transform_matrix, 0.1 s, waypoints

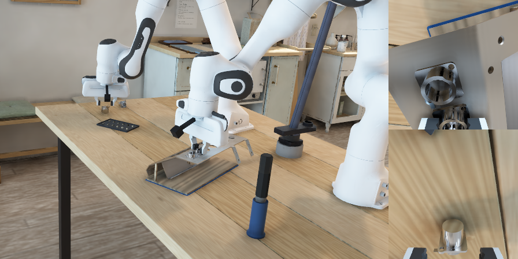R 459 -691 53, -5 -17 -98, 94 -33 1, 46. L 488 91 124, -1 0 -100, 14 -99 0, 24. Camera 1229 1119 595, -54 -78 -31, -83 55 8
right matrix: 0.326 0.944 -0.051 0.459 0.929 -0.330 -0.167 -0.691 -0.175 0.007 -0.985 0.053; gripper: 0.046
left matrix: 0.990 0.143 -0.007 0.488 0.143 -0.990 0.000 0.091 -0.006 -0.001 -1.000 0.124; gripper: 0.024

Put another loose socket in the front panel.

right matrix: 0.326 0.944 -0.051 0.459 0.929 -0.330 -0.168 -0.691 -0.175 0.007 -0.984 0.053
left matrix: 0.990 0.143 -0.007 0.488 0.143 -0.990 0.000 0.091 -0.007 -0.001 -1.000 0.125; gripper: 0.039
